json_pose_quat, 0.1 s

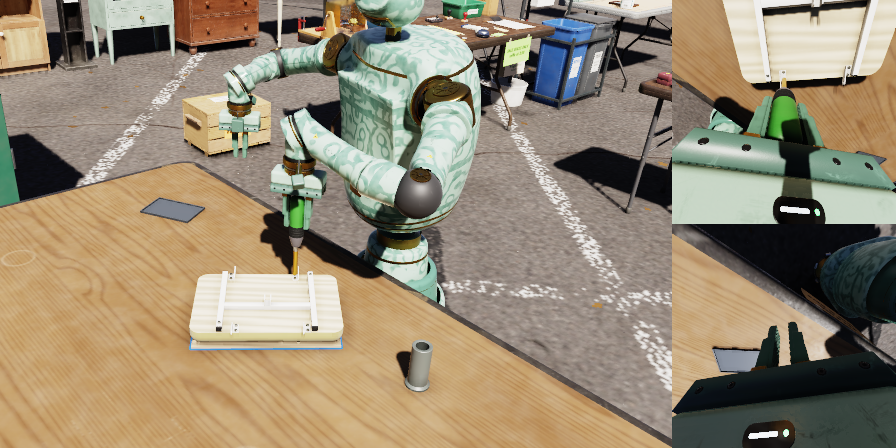R 350 -332 131, -1 0 -100, -87 50 0, 14. L 413 195 178, 1 0 -100, 77 -64 1, 33. Base. Camera 963 1350 849, -43 -77 -47, -89 46 6
{"right": {"position": [0.350, -0.332, 0.131], "rotation": [0.004, 0.501, -0.865, 0.000], "gripper": 0.014}, "left": {"position": [0.413, 0.195, 0.178], "rotation": [0.002, 0.906, 0.424, 0.003], "gripper": 0.033}, "base": [0.000, 0.000, 0.000]}

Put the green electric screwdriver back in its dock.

{"left": {"position": [0.411, 0.193, 0.191], "rotation": [0.003, 0.906, 0.424, 0.003], "gripper": 0.023}}
